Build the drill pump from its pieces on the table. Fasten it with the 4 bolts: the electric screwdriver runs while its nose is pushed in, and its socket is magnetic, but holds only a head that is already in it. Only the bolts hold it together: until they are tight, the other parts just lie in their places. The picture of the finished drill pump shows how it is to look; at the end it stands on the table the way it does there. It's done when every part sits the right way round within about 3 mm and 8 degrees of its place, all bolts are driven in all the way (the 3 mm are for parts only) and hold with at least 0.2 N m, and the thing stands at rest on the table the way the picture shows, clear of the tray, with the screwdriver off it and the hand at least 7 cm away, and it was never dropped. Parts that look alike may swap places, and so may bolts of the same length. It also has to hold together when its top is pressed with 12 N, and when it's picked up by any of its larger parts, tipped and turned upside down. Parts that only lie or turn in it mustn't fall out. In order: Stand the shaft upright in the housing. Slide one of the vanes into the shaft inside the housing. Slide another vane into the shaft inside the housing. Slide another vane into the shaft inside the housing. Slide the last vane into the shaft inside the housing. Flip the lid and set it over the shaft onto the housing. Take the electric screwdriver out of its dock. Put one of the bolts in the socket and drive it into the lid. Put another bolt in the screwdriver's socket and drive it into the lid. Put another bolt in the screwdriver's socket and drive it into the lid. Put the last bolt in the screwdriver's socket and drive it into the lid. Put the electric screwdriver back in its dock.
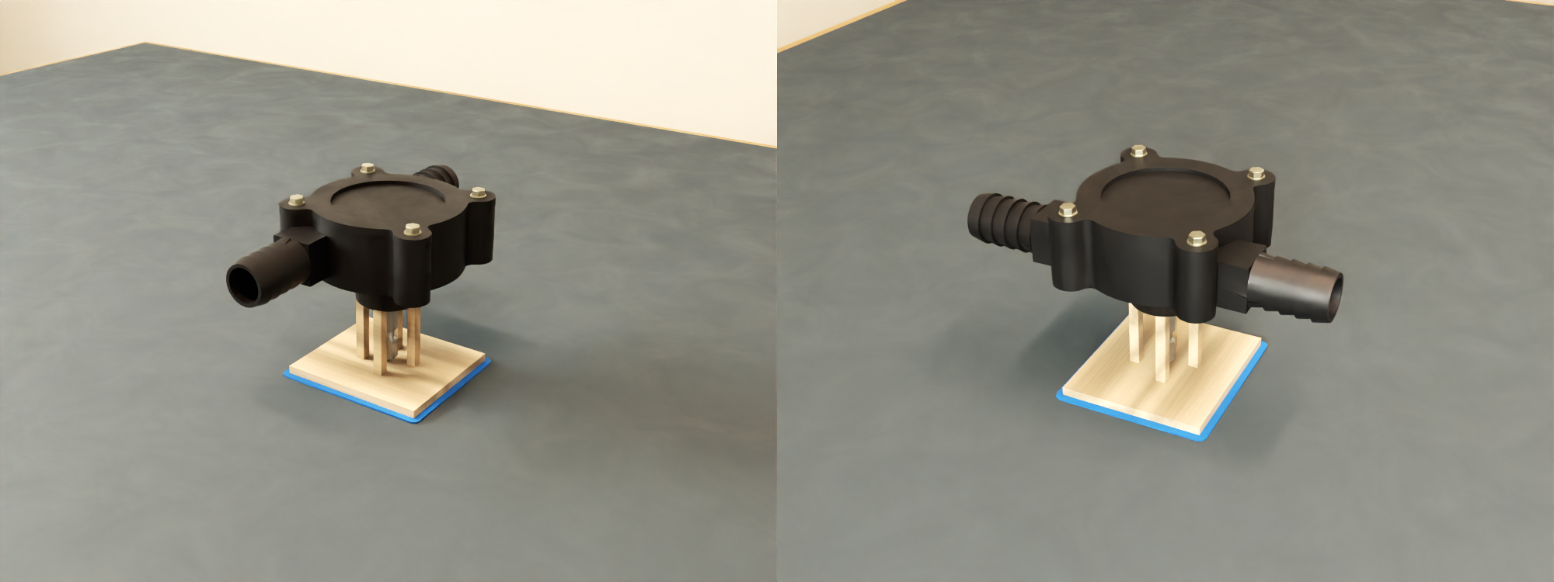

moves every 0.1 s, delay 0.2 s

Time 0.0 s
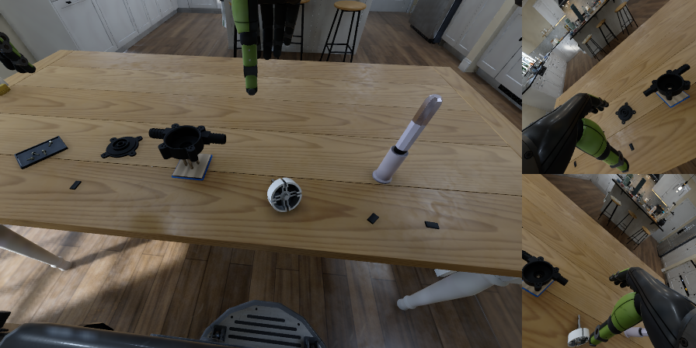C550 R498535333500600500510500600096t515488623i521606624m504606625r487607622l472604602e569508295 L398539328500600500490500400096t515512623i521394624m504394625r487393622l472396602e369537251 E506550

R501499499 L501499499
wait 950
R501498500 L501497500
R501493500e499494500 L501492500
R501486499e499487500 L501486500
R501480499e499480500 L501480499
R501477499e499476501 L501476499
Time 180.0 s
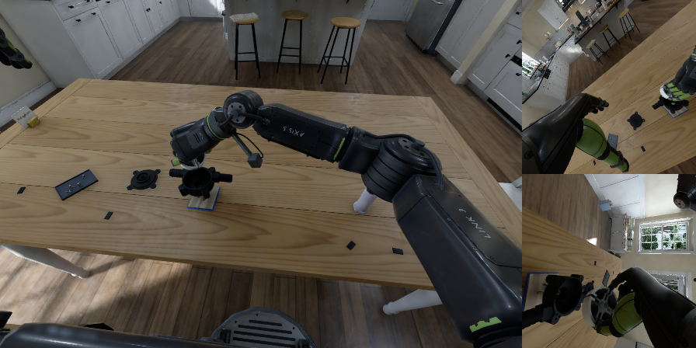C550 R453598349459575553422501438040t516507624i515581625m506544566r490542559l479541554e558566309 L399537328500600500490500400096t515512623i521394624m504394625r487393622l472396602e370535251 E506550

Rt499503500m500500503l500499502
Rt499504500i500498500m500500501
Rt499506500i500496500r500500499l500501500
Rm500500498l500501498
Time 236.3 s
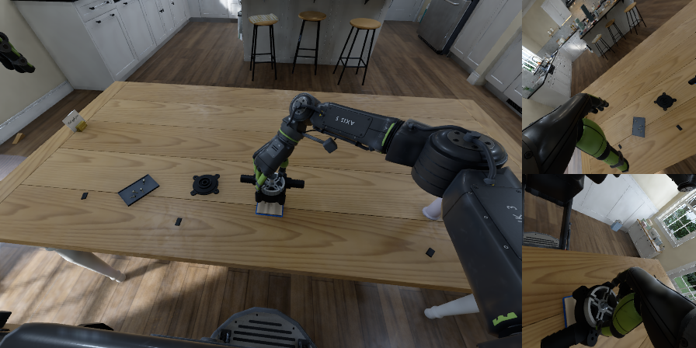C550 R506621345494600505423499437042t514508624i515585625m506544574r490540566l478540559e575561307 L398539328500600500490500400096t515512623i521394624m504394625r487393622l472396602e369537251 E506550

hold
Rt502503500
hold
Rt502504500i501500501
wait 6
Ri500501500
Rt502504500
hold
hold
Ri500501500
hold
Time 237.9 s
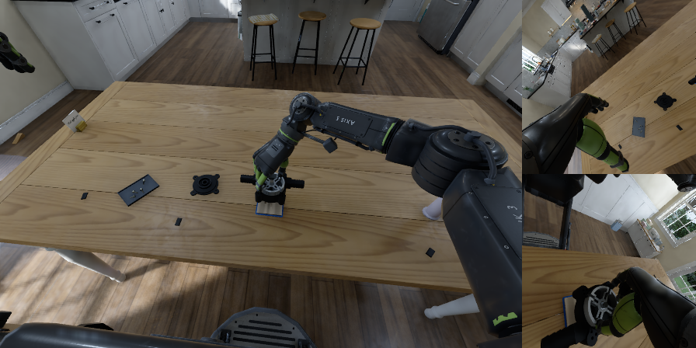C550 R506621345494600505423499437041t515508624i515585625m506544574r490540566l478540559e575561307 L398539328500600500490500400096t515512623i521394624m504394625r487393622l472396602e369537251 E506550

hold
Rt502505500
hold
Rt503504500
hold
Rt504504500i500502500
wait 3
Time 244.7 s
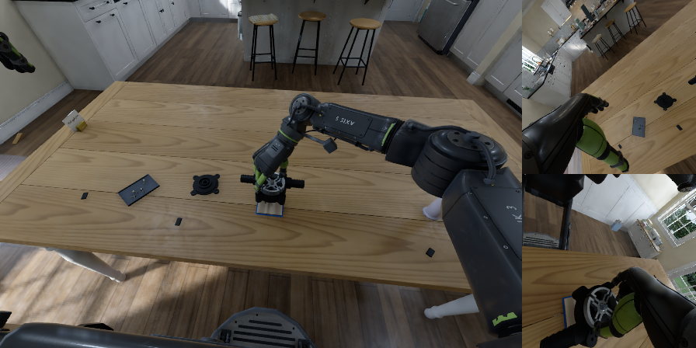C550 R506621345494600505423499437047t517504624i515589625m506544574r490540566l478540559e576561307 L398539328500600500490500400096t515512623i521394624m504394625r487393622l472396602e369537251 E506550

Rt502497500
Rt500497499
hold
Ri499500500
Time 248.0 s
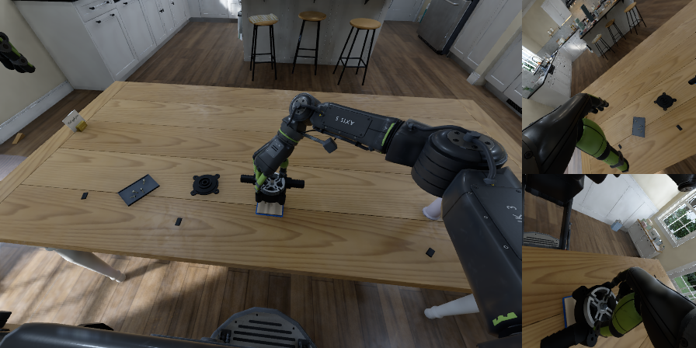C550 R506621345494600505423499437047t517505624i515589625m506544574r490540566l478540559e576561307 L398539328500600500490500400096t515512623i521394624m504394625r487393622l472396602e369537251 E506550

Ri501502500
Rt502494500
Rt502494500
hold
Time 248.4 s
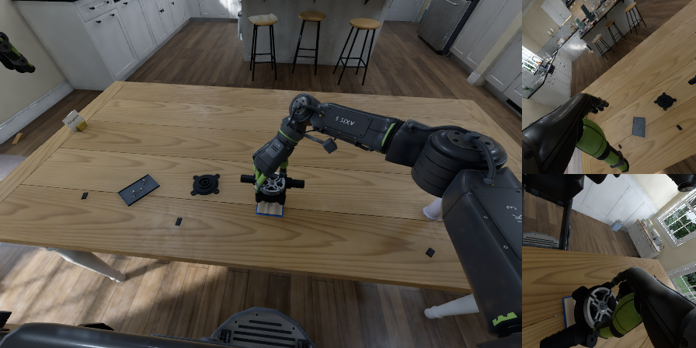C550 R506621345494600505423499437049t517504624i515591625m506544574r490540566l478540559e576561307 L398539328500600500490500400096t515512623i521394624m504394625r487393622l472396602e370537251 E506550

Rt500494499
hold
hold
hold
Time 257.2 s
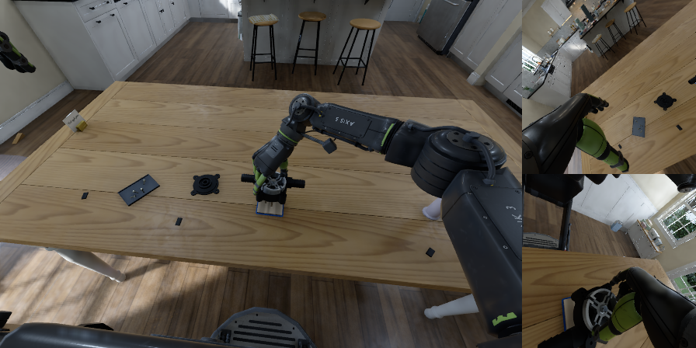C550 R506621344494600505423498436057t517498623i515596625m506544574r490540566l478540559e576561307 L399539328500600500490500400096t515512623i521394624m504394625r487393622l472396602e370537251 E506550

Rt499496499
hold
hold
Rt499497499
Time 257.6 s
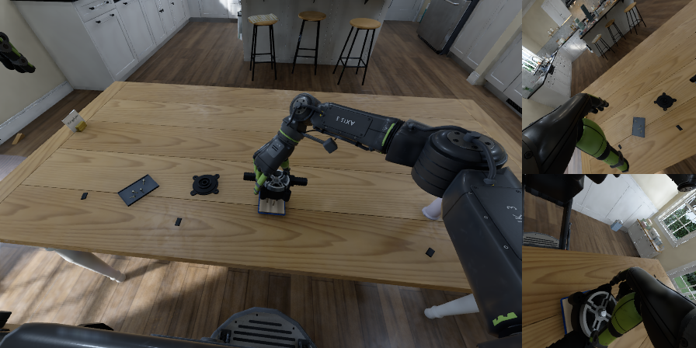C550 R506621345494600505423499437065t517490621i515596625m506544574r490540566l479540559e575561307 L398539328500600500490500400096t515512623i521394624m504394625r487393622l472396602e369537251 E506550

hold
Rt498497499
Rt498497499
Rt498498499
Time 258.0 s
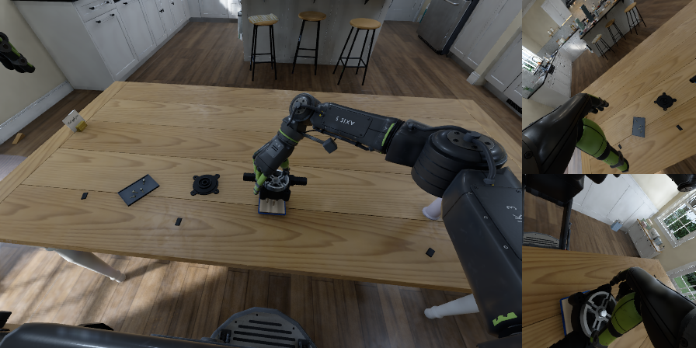C550 R506621345494600505423499437065t517491621i515596625m506544574r490540566l479540559e575561307 L398539328500600500490500400096t515512623i521394624m504394625r487393622l472396602e369537251 E506550

hold
hold
hold
hold
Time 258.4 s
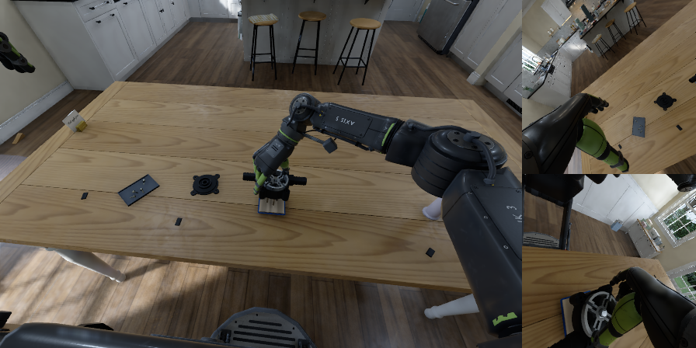C550 R506621345494600505423499437064t515491621i515596625m506544574r490540566l479540559e575561307 L398539328500600500490500400096t515512623i521394624m504394625r487393622l472396602e369537251 E506550

hold
Rt499498500
Rt498498500
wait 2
Rt499498499
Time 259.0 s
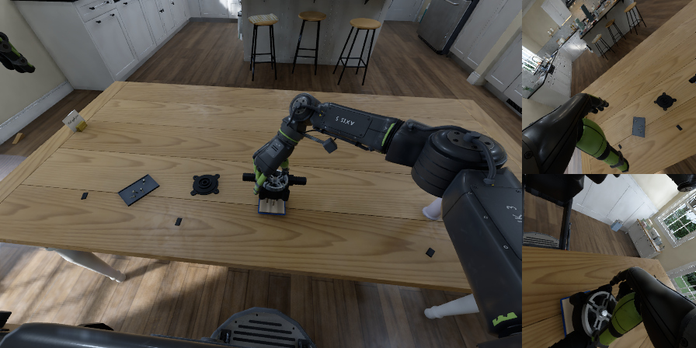C550 R506621345494600505423499437063t515492622i515596625m506544574r490540566l479540559e575561307 L398539328500600500490500400096t515512623i521394624m504394625r487393622l472396602e369537251 E506550

hold
hold
hold
Rt499498500
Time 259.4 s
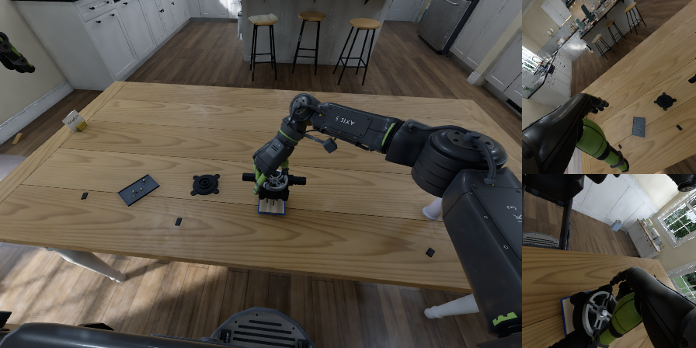C550 R506621345494600505423499437062t514493621i515596625m506544574r490540566l479540559e575561307 L398539328500600500490500400096t515512623i521394624m504394625r487393622l472396602e369537251 E506550

hold
hold
hold
Rt500498499
hold
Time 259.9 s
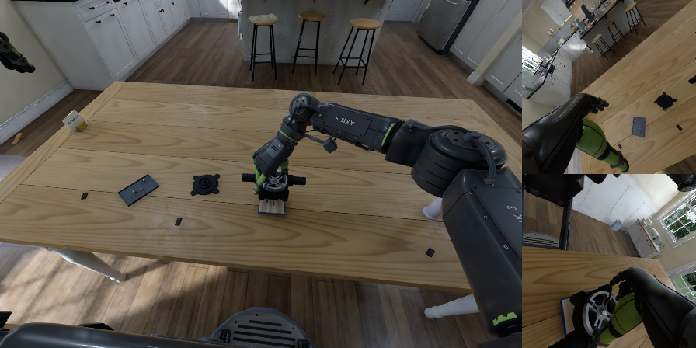C550 R506621345494600505423499437061t514494622i515596625m506544574r490540566l479540559e575561307 L398539328500600500490500400096t515512623i521394624m504394625r487393622l472396602e369537251 E506550

hold
hold
Rt499498500
hold
hold
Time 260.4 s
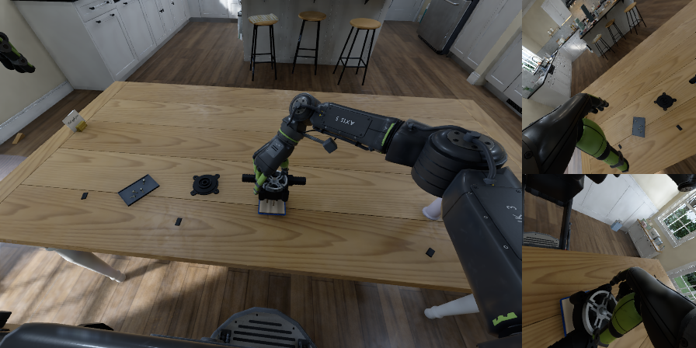C550 R506621345494600505423499437060t515495622i515596625m506544574r490540566l479540559e575561307 L398539328500600500490500400096t515512623i521394624m504394625r487393622l472396602e369537251 E506550

Rt500498500
Rt500499500
hold
hold
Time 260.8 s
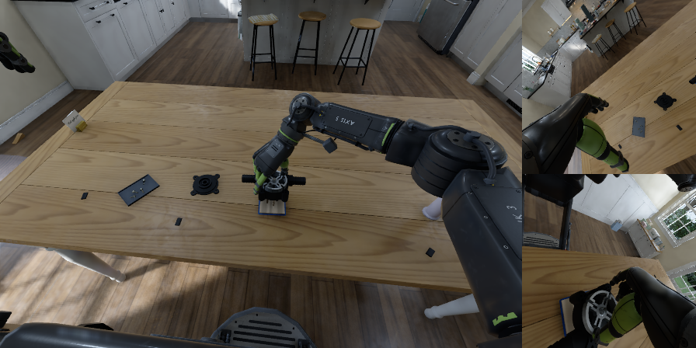C550 R506621345494600505423499437059t515496623i515596625m506544574r490540566l479540559e575561307 L398539328500600500490500400096t515512623i521394624m504394625r487393622l472396602e369537251 E506550

hold
hold
Rt500499500
hold
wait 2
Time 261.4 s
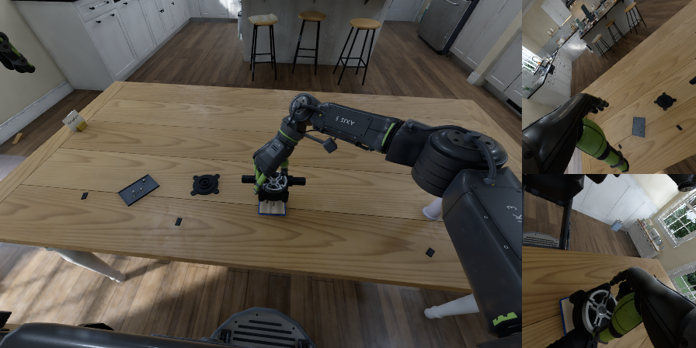C550 R506621345494600505423499437057t516498623i515596625m506544574r490540566l479540559e575561307 L398539328500600500490500400096t515512623i521394624m504394625r487393622l472396602e369537251 E506550

hold
Rt499498500
Rt499499500
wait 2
Rt499499500
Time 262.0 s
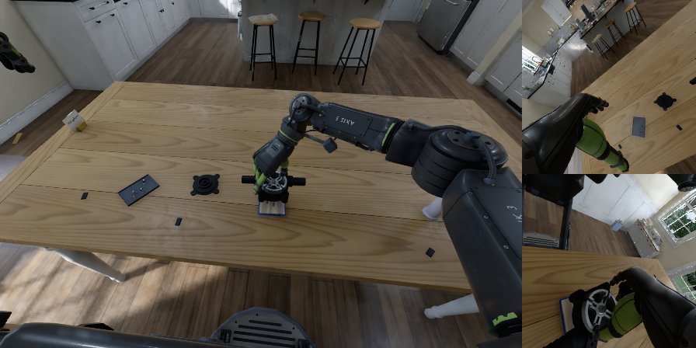C550 R506621345494600505423499437056t516499624i515596625m506544574r490540566l479540559e575561307 L398539328500600500490500400096t515512623i521394624m504394625r487393622l472396602e369537251 E506550

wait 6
Rt499498500
hold
Rt499498500
hold
Rt499497500
hold
hold
hold
Rt499497499
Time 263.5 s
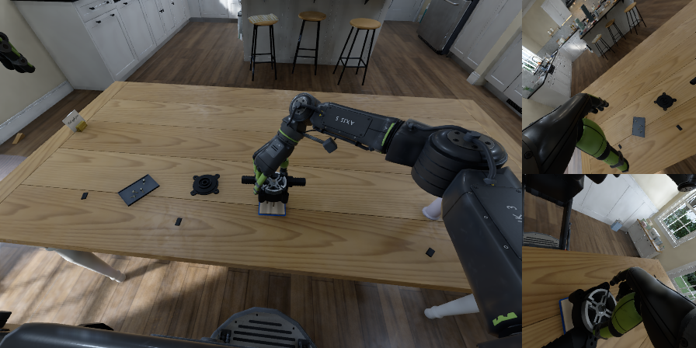C550 R506621345494600505423499437056t516499624i515596625m506544574r490540566l479540559e575561307 L398539328500600500490500400096t515512623i521394624m504394625r487393622l472396602e369537251 E506550

Rt499496499
hold
hold
hold
Rt499495499
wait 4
Rt499496500
hold
hold
hold
Rt499495499
hold
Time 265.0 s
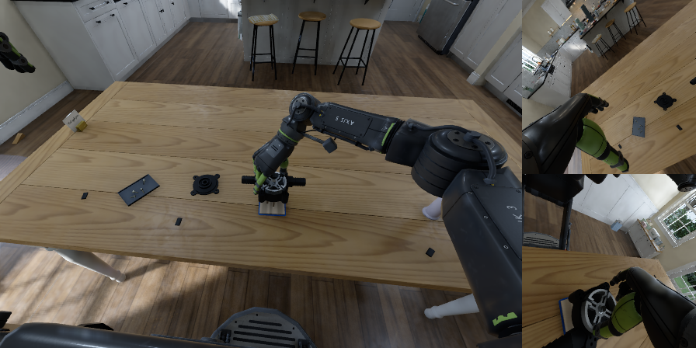C550 R506620345494600505423499437056t516499625i515596625m506544574r490540566l479540559e576561307 L398539328500600500490500400096t515512623i521394624m504394625r487393622l472396602e369537251 E506550

Rt499494499
hold
hold
Rt498493498
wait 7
Rt499494499
hold
hold
Rt499501500i500496500
Rt500507501i500492501m500500498r500501498l500500499
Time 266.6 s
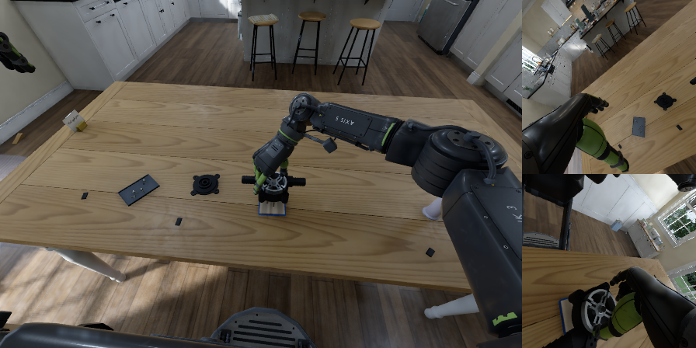C550 R506621345494600505423499437057t515498624i515596625m506544574r490540566l479540559e576561307 L398539328500600500490500400096t515512623i521394624m504394625r487393622l472396602e369537251 E506550

Rt500514501i500486501m500500497r500500497l500500497
Rt500522499i501479500m500500497r500500497l501500497
Rt500518499i501483500m500500497r500500497
Rt500519499i502482500m500500497r500500497l501501498
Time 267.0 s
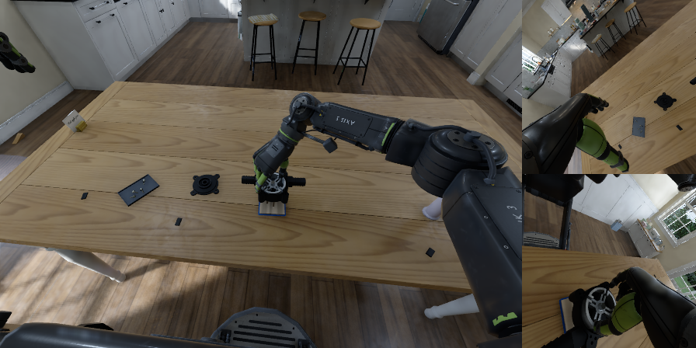C550 R506621345494600505423499437046t516505625i514588626m506544572r490540563l479540557e575561307 L398539328500600500490500400096t515512623i521394624m504394625r487393622l472396602e369537251 E506550

Rt498496499i501510499m500499504r500500502l500500502
Rt498495499i502512499r500499503l500500502
Rt497497499i502511499m500500504
Ri502506499r500500502l500500502
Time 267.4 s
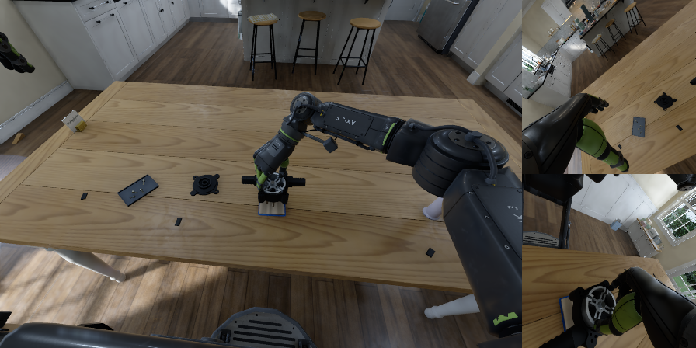C550 R506621345494600505422499437045t516505625i514587626m506543573r490540564l479540558e576561307 L398539328500600500490500400096t515512623i521394624m504394625r487393622l472396602e369537251 E506550

Ri501500500r500501502l500499502
Rt500505500i500494500r500501501l500499501
Rt501512500i500487501m500500497r500501498l500500498
Rt501518499i500482500r500500497
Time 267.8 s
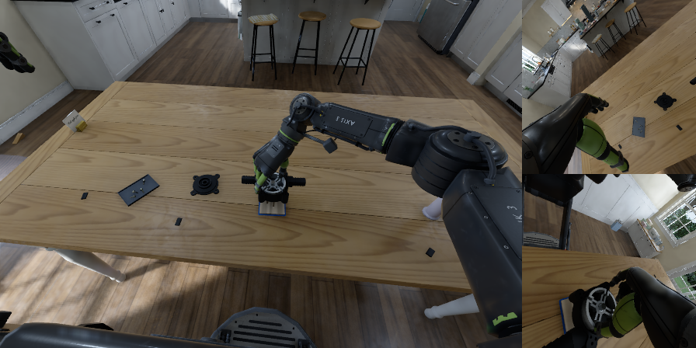C550 R506621345494600505423499437049t515504624i516591625m506544574r490540566l479539560e575561307 L398539328500600500490500400096t515512623i521394624m504394625r487393622l472396602e369537251 E506550

Rt500502500i500499500m500500501r500500501l500500501
Rl500500502
hold
Rt499502500
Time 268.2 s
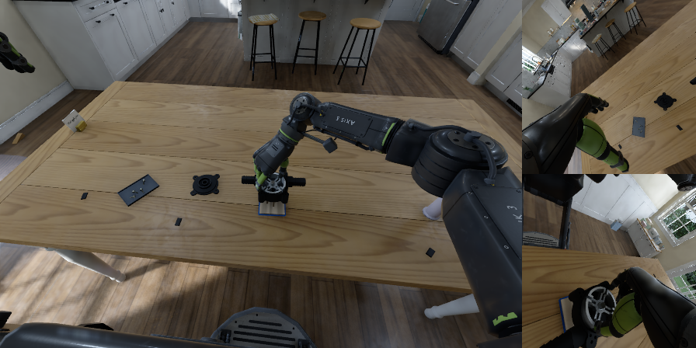C550 R506621345494600505422499437045t516505624i514586625m506544574r490540565l479539559e575561307 L398539328500600500490500400096t515512623i521394624m504394625r487393622l472396602e369537250 E506550

Rt499503500
hold
Rt499504500i501500501
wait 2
Rt499505500
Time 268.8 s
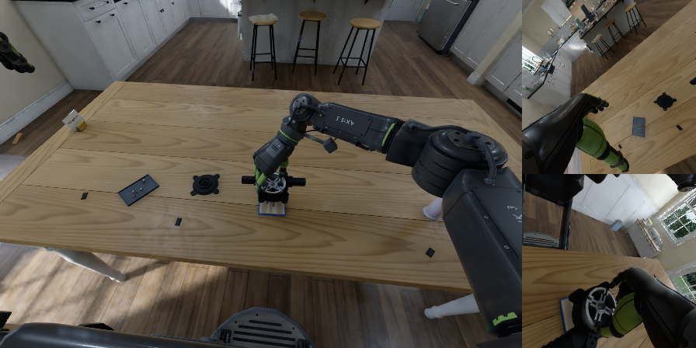C550 R506621345494600505423499437047t515504624i515588626m506544574r490540566l479539560e575561307 L398539328500600500490500400096t515512623i521394624m504394625r487393622l472396602e369537251 E506550

hold
hold
Ri501499500
Rt499506500
hold
hold
Rt500506500
Rt500507500i501498500
hold
hold
Ri501498500
Rt500508500
Ri501497500
hold
hold
Rt500509500
hold
Rt501509500
Ri500496500
hold
Rt501510500
Rt502510500i501496500
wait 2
Rt502510500
hold
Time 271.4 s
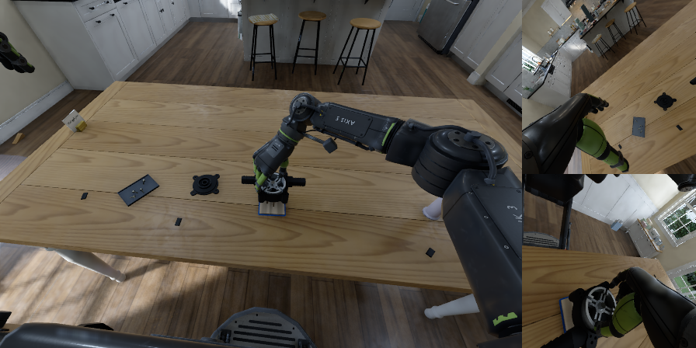C550 R506621345494600505423499437046t516505624i515588625m506544574r490540566l479539560e575561307 L398539328500600500490500400096t515512623i521394624m504394625r487393622l472396602e369537251 E506550

Rt503511500i501495501
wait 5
Rt502511500
hold
hold
Ri501495500
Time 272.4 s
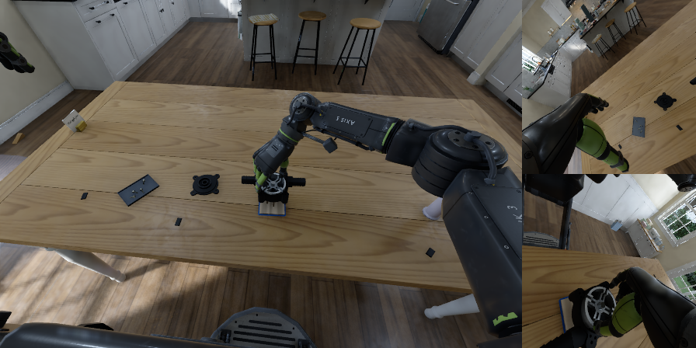C550 R506621345494600506423499437046t518505625i515588625m506544574r490540566l479539560e575561307 L398539328500600500490500400096t515512623i521394624m504394625r487393622l472396602e369537251 E506550

Rt501512500
hold
hold
Ri501494500
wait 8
Rt502512499i502494501
hold
hold
hold
hold
hold
Ri501495500
hold
Rt501512500
hold
hold
hold
hold
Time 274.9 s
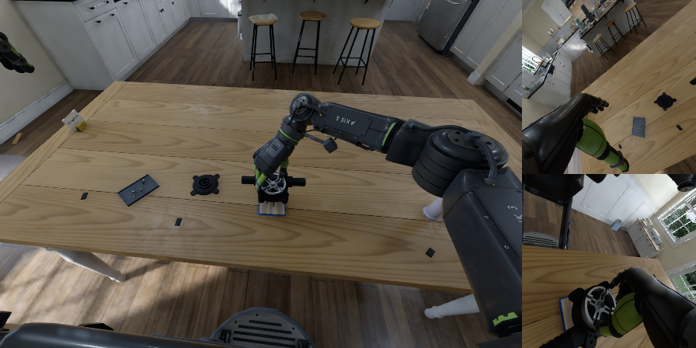C550 R506621345494600506422499437045t518506624i515588625m506544574r490540566l479539560e576561307 L398539328500600500490500400096t515512623i521394624m504394625r487393622l472396602e369537251 E506550

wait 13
Rt501512500
hold
hold
Ri502495499
hold
Ri502495500
hold
hold
Rt501512500
hold
hold
hold
hold
Ri501494501
hold
hold
hold
hold
hold
hold
Rt501511500
hold
hold
hold
Ri501495501
hold
Ri502496500
hold
hold
hold
hold
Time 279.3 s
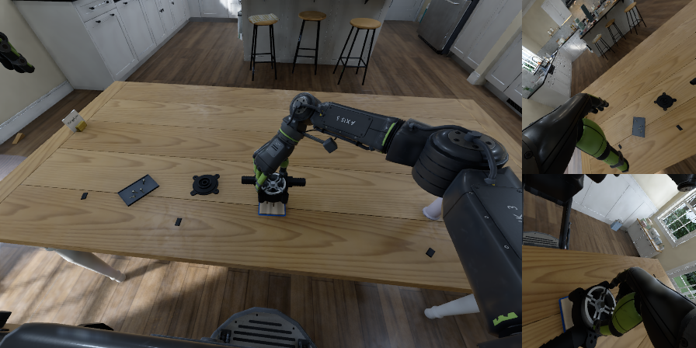C550 R506621345494600506422499437045t518506625i515588626m506544574r490540566l479539560e576560307 L398539328500600500490500400096t515512623i521394624m504394625r487393622l472396602e369537250 E506550

Rt501511499
hold
hold
hold
Ri501496500
hold
hold
hold
hold
hold
Rt501510500
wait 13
Rt501510501
hold
hold
Rt501510500i501497500
hold
hold
Ri502497501
hold
R500499497499500500500t501509499
hold
hold
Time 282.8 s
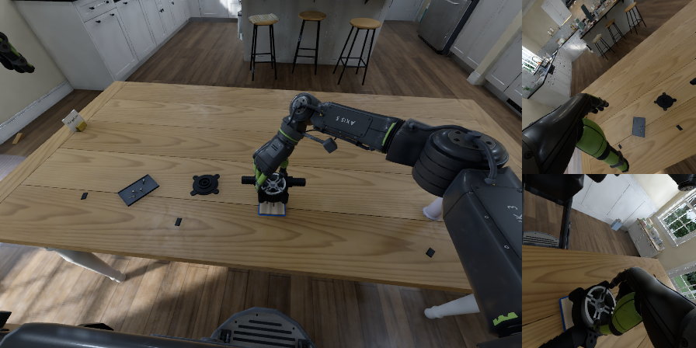C550 R506621345494600506422499437045t518506625i515588626m506544574r490540566l479539560e575560307 L398539328500600500490500400096t515512623i521394624m504394625r487393622l472396602e369537251 E506550

Ri501497500
R501499497
hold
hold
hold
hold
hold
Ri501498500
hold
hold
Rt501509500
Ri501498500
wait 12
Rt501508500
hold
Ri502498500
hold
hold
hold
hold
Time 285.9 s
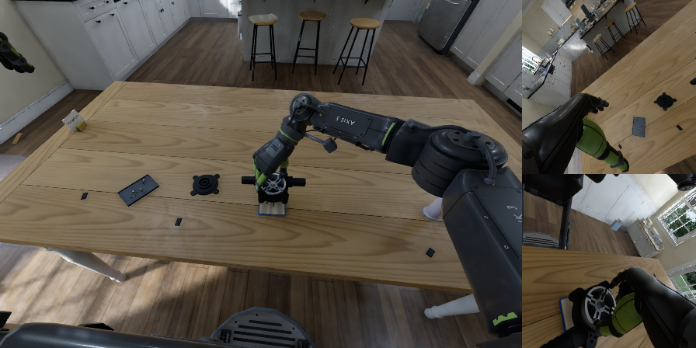C550 R506621345494600505422499437045t518506624i515588625m506544574r490540566l479539560e575561307 L398539328500600500490500400096t515512623i521394624m504394625r487393622l472396602e369537250 E506550

hold
hold
Ri501498500
hold
hold
hold
Ri501498501
hold
hold
hold
hold
hold
Ri501498500
hold
hold
hold
hold
hold
hold
Ri501498500
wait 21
R501498497503500502500
R501498496505500504500
R502498496506500505500
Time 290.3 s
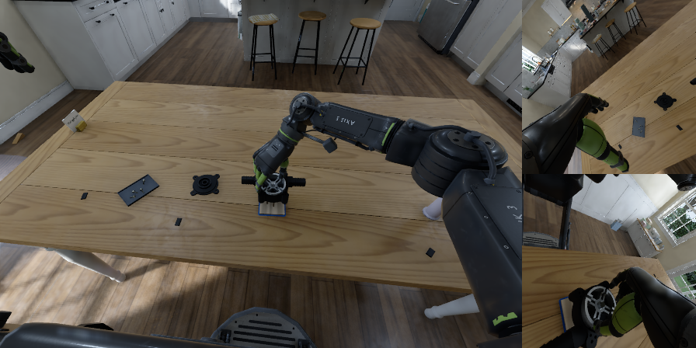C550 R506621345494600506422499437045t518506624i515588625m506544574r490540566l479539560e577561306 L398539328500600500490500400096t515512623i521394624m504394625r487393622l472396602e369537251 E506550

R502498497506499505500
R502498497506499505500
R502498497506500505500
R502498497506500506500
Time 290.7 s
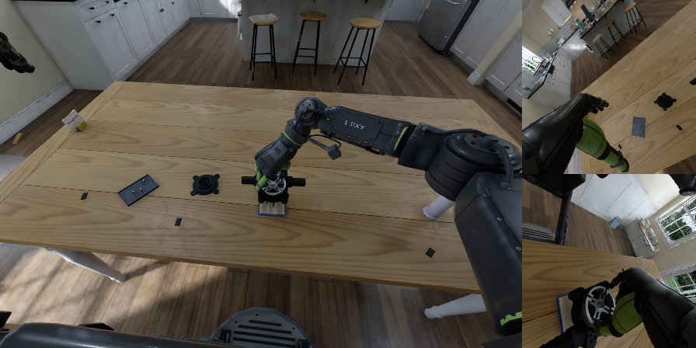C550 R506621345487598515423499437045t518506624i515588625m506544574r490540566l479539560e583561305 L398539328500600500490500400096t515512623i521394624m504394625r487393622l472396602e369537251 E506550

R502499497506500506500
R502499497506500505500
R502499497506500505500i500498500
R501499497506500505500
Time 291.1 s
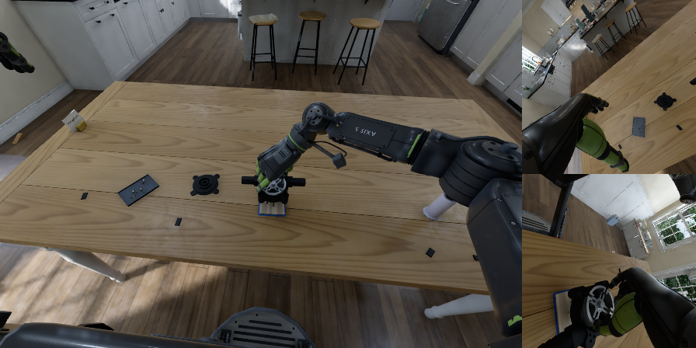C550 R506621345480595523422499437045t519506624i515588625m506544574r490540566l479539560e588563302 L398539328500600500490500400096t515512623i521394624m504394625r487393622l472396602e369537251 E506550

R501499497506500505500
R502499497506500506500i500500499
R501499497506499506500i500501500
R501499497506500505500t500507500
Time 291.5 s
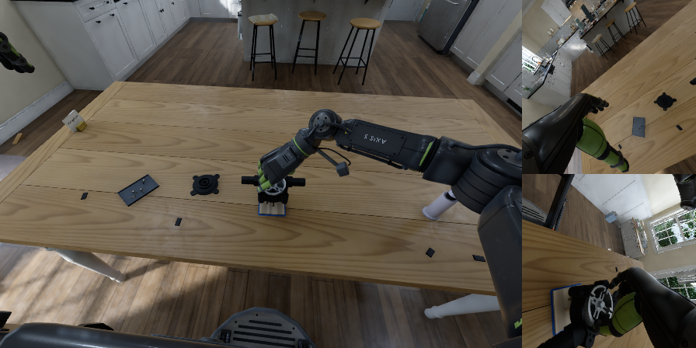C550 R507620345473591532423499437044t518506624i515586625m506544574r490540566l479539560e593565299 L398539328500600500490500400096t515512623i521394624m504394625r487393622l472396602e369537251 E506550

R501499497506500505500
Ri500501500
Rt500506500
hold
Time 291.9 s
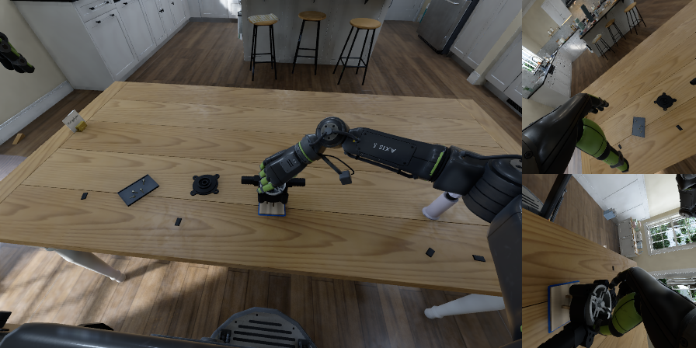C550 R507620344467586539423499436044t518506624i515587625m506544574r490540566l479539560e597567297 L398539328500600500490500400096t515512623i521394624m504394625r487393622l472396602e369537251 E506550

hold
hold
hold
hold
Rt500505500
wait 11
Rt500504500
Rt499504500
hold
hold
hold
hold
